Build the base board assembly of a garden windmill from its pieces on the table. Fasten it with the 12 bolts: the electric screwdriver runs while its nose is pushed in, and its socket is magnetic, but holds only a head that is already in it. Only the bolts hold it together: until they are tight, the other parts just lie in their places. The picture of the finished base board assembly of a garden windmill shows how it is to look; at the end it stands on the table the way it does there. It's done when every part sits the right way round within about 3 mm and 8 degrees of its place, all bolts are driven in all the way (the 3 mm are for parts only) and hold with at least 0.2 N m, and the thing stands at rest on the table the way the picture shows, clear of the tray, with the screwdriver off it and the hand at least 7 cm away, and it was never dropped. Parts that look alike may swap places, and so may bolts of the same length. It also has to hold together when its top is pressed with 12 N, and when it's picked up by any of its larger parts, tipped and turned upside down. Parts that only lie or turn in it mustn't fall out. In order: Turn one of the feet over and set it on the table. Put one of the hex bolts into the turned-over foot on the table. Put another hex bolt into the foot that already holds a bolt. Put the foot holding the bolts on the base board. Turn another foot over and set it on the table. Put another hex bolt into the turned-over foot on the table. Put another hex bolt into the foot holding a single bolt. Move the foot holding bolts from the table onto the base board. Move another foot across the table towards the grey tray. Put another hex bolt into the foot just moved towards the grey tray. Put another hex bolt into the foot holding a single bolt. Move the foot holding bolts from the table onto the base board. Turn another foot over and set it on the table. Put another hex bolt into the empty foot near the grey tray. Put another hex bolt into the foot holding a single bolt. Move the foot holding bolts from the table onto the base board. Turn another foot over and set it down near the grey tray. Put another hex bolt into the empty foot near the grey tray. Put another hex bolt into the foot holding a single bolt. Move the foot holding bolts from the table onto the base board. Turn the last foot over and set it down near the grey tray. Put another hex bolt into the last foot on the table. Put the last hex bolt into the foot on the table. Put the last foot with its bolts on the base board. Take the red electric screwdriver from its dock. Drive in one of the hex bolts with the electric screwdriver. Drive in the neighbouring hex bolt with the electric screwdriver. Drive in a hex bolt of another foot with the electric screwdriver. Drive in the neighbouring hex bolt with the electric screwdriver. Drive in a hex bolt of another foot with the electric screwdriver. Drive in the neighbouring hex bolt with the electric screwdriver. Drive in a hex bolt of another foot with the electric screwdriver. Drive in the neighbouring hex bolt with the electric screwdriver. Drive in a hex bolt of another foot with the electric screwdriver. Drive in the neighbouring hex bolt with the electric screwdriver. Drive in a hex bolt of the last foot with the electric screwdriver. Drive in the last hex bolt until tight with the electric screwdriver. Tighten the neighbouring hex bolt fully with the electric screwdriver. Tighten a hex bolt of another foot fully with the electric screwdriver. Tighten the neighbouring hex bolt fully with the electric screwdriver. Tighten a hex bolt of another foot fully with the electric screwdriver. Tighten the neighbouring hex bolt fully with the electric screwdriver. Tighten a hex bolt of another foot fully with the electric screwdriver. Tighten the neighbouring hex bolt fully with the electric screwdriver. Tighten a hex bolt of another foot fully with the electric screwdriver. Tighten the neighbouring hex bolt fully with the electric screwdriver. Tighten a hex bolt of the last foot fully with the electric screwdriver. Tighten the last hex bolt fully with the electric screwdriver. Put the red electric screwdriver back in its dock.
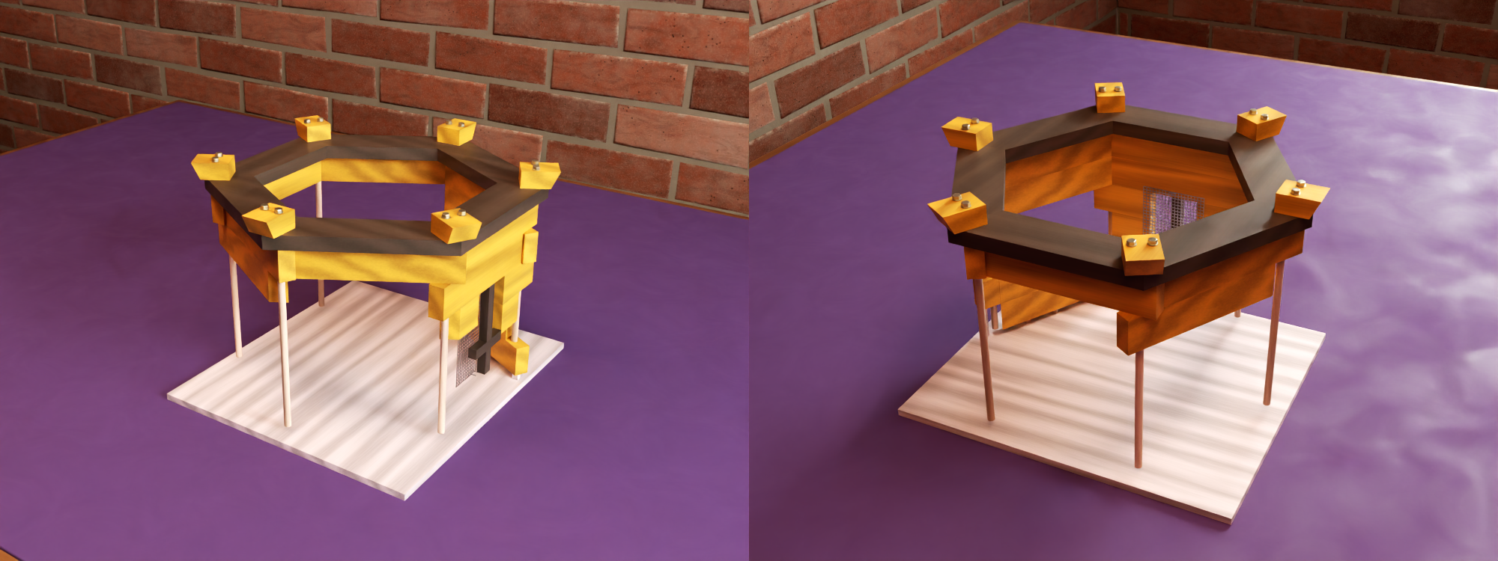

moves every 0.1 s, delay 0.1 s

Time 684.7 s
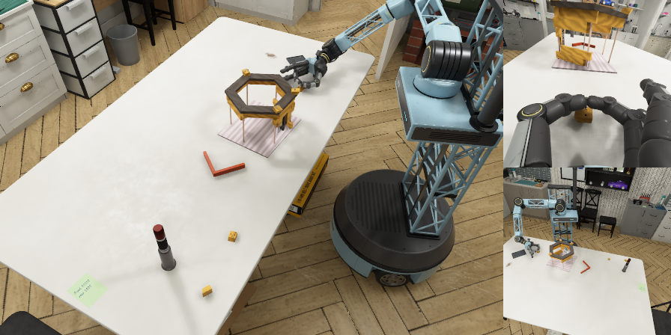C547 R560775644437522426423492563000t500487658i530600674m500509660r470606672e690683678

R499501499
hold
hold
hold
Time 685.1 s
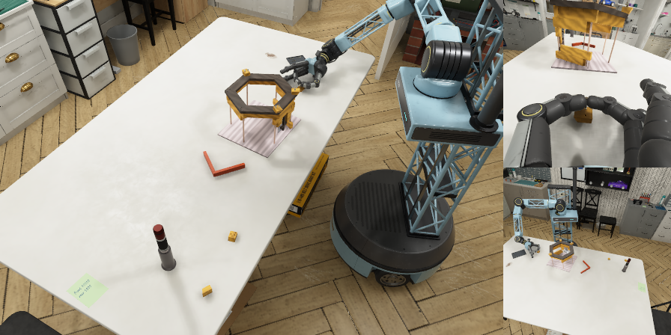C547 R560775644437522426423492563000t500487658i530600674m500509660r470606672e690684678

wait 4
R500501500
hold
hold
R500500499
hold
hold
R500500500
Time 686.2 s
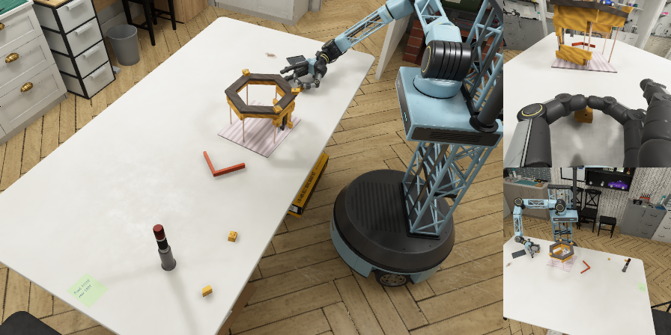C547 R560775644437522426423492563000t500487658i530600674m500509660r470606672e690684678

R500501500
hold
hold
R499500500
hold
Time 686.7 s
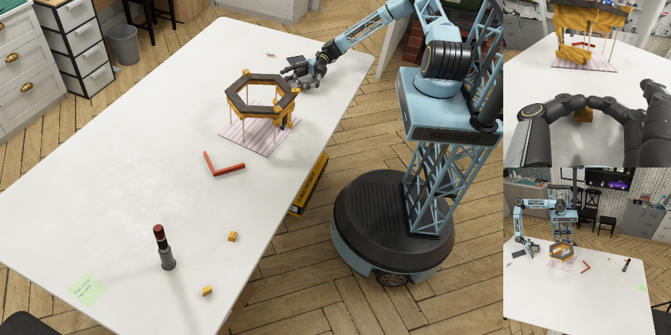C547 R560776644437522426423492563000t500487658i530600674m500509660r470606672e690684678

hold
hold
R500500499
hold
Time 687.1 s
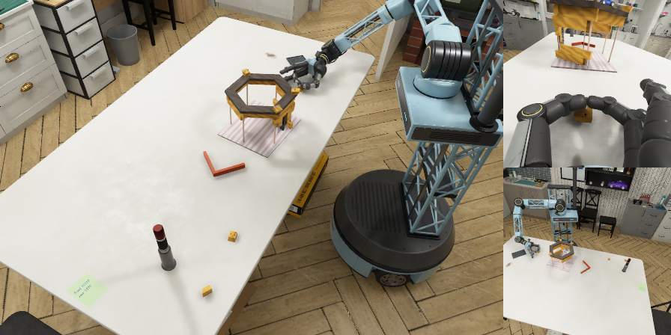C547 R560776644437522426423492563000t500487658i530600674m500509660r470606672e689684678

hold
hold
R501500500
R500500501
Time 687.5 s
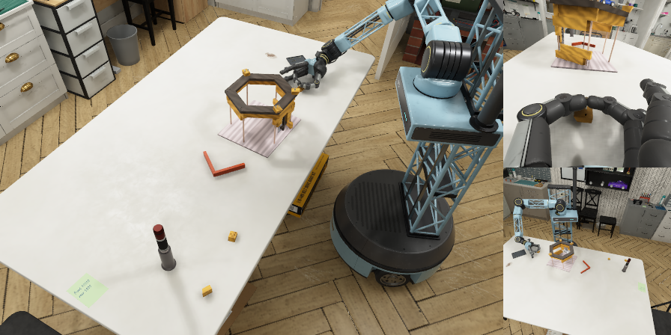C547 R560776643437522426423492563000t500487658i530600674m500509660r470606672e690684678

hold
R498500500
R499500499
R500500499
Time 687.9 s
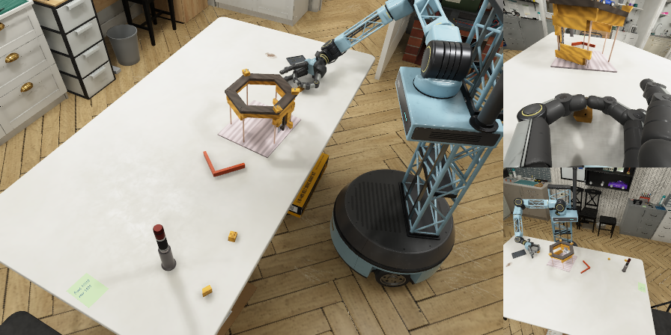C547 R560776644437522426423492563000t500487658i530600674m500509660r470606672e689684678

R501500499
hold
R500501500
hold
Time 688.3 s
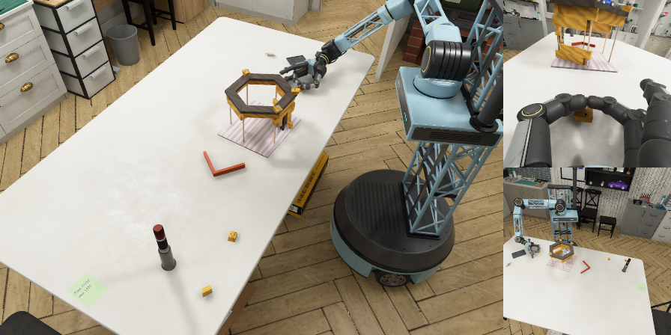C547 R560776643437522426423492563000t500487658i530600674m500509660r470606672e689684678

hold
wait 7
Rt500502499m500497498r500503498
Rt500501500m500499500r500501500
Rt500499500m500501500
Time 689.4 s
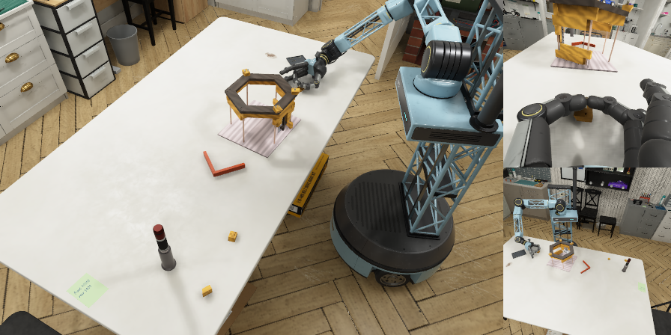C547 R560776643437522426423492563000t500487658i530600674m500509660r470606672e689685678

hold
Rt500498500m500502500r500499500
Rt500496500i500509495m500505500r500507495
Ri500515491r500513491
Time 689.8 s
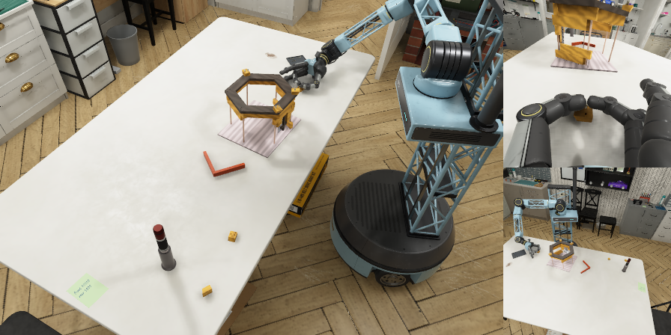C547 R560776643437522426423492563002t500486658i530600674m500511660r470606671e689685678

Ri500516490r500515489
Ri500513491r500511491
Ri500510492r500506494
Ri500508494
